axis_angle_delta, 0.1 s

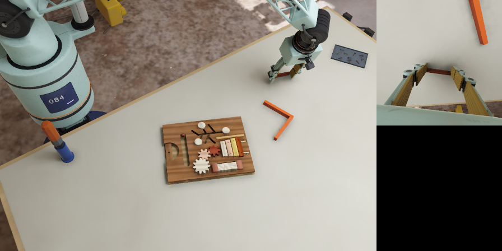R 502 836 38, -24 8 -97, -32 -95 0, 84. Base. Camera 1094 -7 1103, -47 29 -83, 54 84 -1

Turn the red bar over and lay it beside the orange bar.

position: -0.3 -0.1 1.2; rotation: -0.75 -0.54 -0.37 6.7; gripper: 7.4
base: 0.0 0.0 0.0
